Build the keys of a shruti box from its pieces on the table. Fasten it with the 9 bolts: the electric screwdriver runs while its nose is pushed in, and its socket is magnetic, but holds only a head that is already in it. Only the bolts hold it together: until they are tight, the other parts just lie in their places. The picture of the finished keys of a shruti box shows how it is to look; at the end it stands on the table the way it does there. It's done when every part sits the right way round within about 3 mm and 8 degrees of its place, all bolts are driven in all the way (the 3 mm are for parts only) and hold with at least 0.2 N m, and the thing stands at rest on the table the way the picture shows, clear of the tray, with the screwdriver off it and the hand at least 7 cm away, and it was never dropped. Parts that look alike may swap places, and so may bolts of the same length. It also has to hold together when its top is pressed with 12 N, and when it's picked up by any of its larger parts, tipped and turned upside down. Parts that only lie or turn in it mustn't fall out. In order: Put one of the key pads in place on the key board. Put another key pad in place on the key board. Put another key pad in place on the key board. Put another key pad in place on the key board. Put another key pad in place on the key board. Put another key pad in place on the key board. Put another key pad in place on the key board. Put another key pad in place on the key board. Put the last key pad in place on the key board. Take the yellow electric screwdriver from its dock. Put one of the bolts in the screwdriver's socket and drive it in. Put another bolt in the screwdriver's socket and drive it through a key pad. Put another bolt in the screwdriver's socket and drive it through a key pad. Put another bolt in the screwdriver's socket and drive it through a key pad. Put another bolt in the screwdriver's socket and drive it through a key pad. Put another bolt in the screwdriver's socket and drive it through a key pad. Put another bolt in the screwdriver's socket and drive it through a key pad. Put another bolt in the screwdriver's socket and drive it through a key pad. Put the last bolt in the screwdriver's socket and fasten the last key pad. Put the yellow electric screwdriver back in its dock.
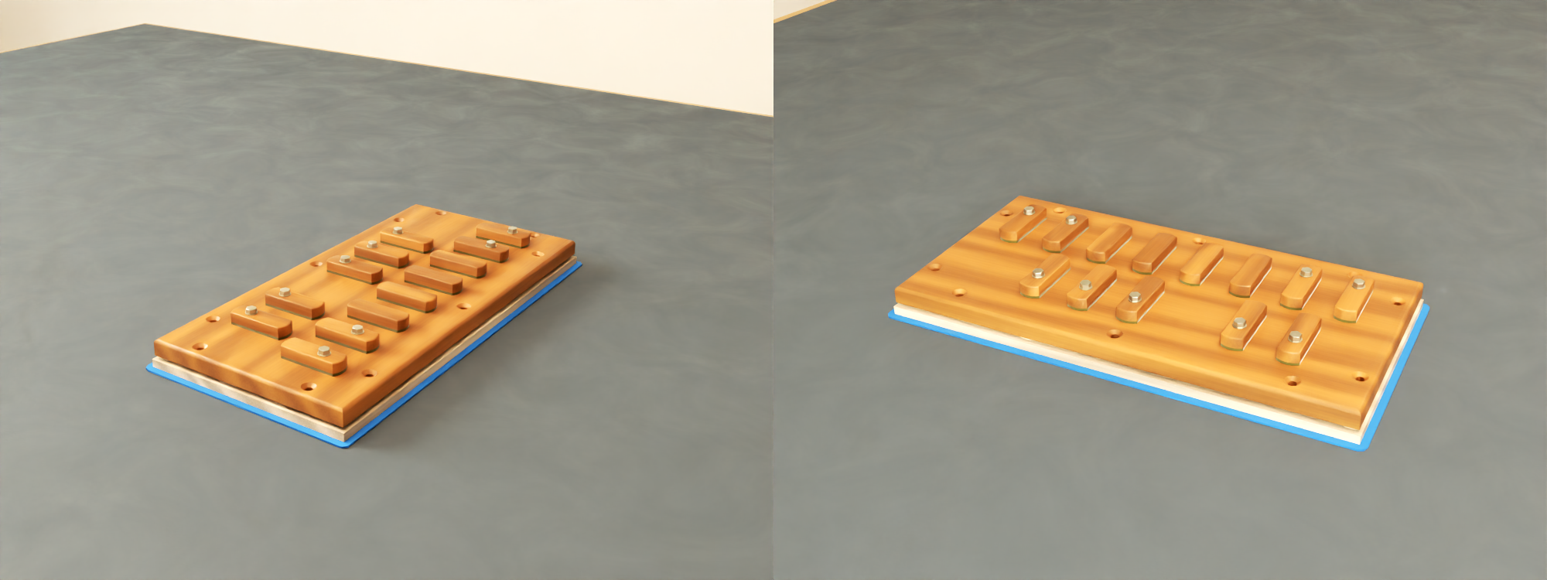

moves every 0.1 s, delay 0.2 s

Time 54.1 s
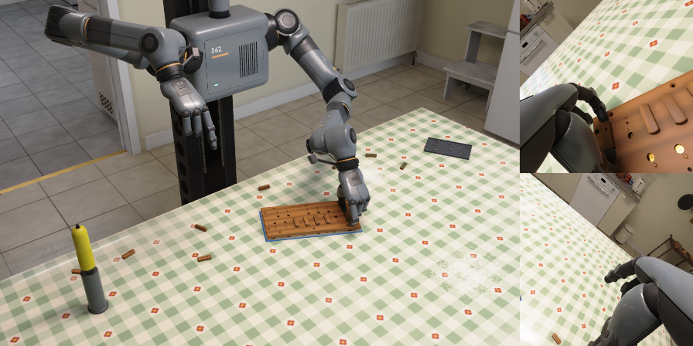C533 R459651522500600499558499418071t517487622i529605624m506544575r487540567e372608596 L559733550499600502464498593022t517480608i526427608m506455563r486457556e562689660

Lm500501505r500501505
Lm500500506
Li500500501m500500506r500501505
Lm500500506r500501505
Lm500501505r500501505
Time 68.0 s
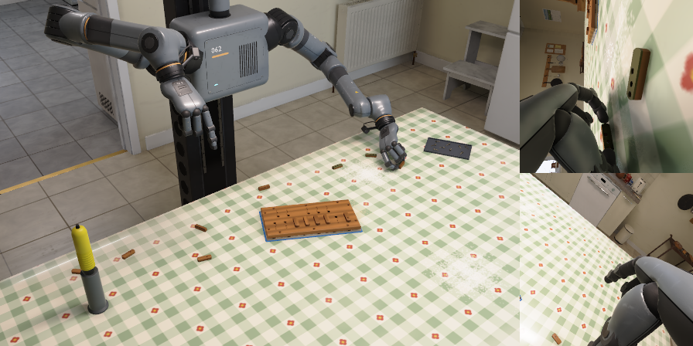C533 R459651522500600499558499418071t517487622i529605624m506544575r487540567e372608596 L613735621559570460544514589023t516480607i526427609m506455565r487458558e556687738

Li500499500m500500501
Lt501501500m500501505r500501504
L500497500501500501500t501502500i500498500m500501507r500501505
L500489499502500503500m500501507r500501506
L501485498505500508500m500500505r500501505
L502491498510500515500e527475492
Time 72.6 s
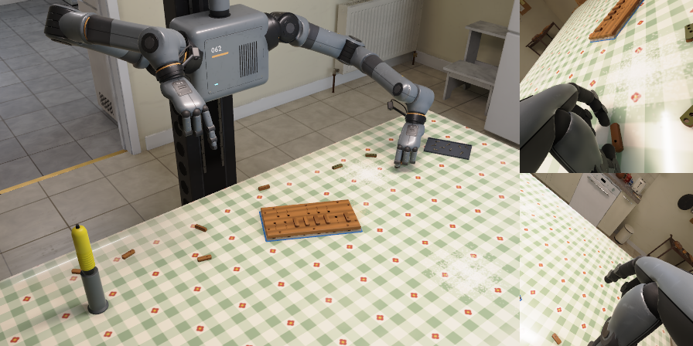C533 R459651522500600499558499418071t517487622i529605624m506544575r487540567e372608596 L613734621499600499535502594014t517475608i526433609m506456575r487460566e578673718

Lt500508500
L500499500
Lt500501499
hold
hold
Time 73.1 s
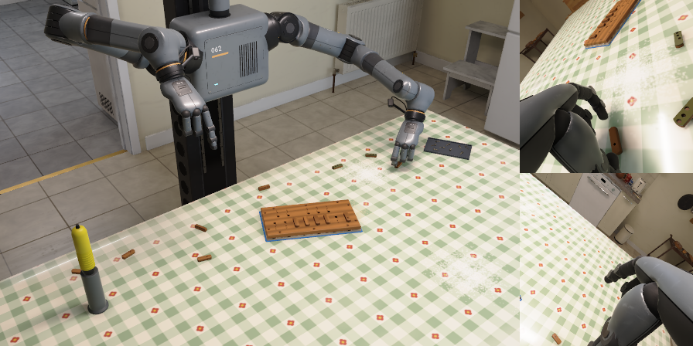C533 R459651522500600499558499418071t517487622i529605624m506544575r487540567e372608596 L612733621499600499540502592030t517486608i527422609m506456575r487460566e578673718

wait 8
L500502500500501500500
L500504500
L500505500500502500500
L500505500
L500505500
L500505500
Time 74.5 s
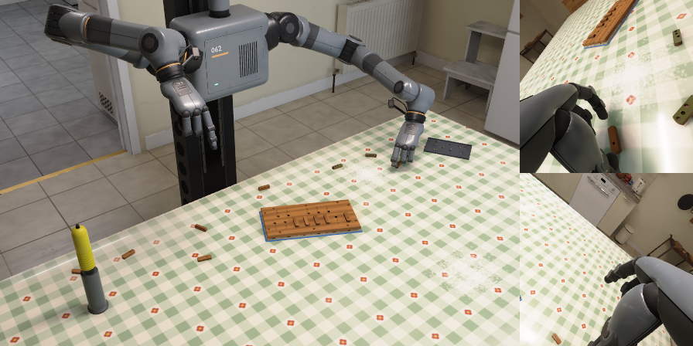C533 R459651522500600499558499418071t517487622i529605624m506544575r487540567e372608596 L612735621499600499542502591029t517485608i527422609m506456575r487460566e578674717

L500505500
L500505500
L500505500
L500505500
L501504500
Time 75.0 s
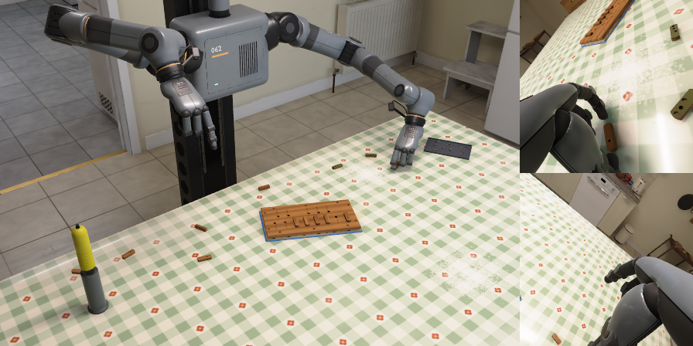C533 R459651522500600499558499418071t517487622i529605624m506544575r487540567e372608596 L612737621499600499542502591029t517485608i527422609m506456575r487460566e578675717

L500500500
hold
hold
hold
hold
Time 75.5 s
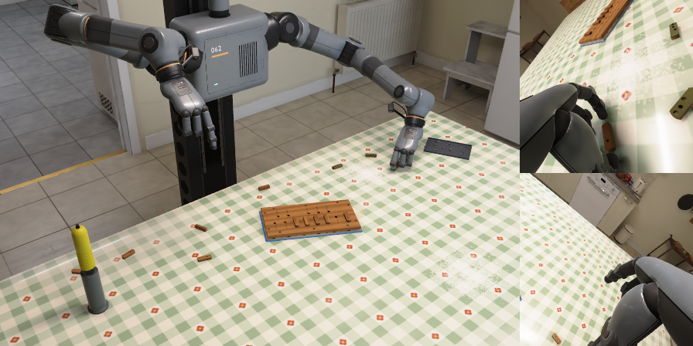C533 R459651522500600499558499418071t517487622i529605624m506544575r487540567e372608596 L612738621499600499542502591029t517485608i527422609m506456575r487460566e578675716

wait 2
Lt500497500i500503500
Li500503499
L500501500t500492499i499507498m500500497r500500497
Lt500488498i499511497
Lm500500497r500500497
Lt501491498i500508498m500500497r500500497
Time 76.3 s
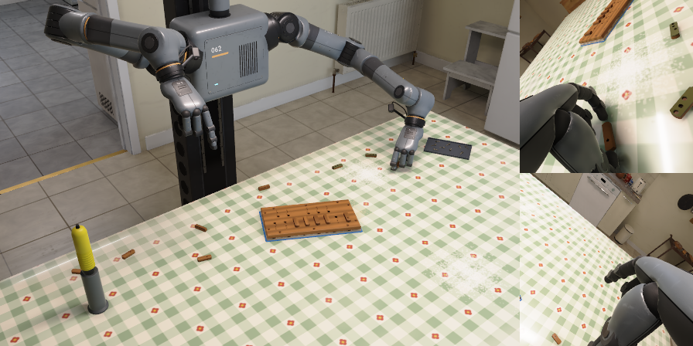C533 R459651522500600499558499418071t517487622i529605624m506544575r487540567e372608596 L612738621499600499542502591022t517480607i526427608m506456573r487460565e578675716

Lm500500497r500500497
Lt502491498i500508498m500500497
L500500500i499509498m500500497r500500497
L500498500t502490497m500500497
L500496500i499510497m500500497r500499497
